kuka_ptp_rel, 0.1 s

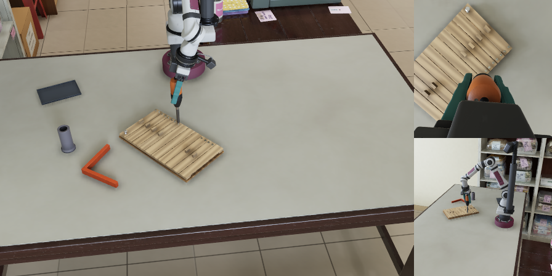R joints -1 25 109 -36 59 99, 364 -56 143, -5 -27 -96, -99 17 0, 37. Camera 1654 -99 1130, -73 8 -67, 12 99 -1

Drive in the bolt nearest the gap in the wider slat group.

PTP_REL {A1 0.01, A2 0.21, A3 0.08, A4 0.02, A5 -0.33, A6 0.22}
GRIP(27.3)
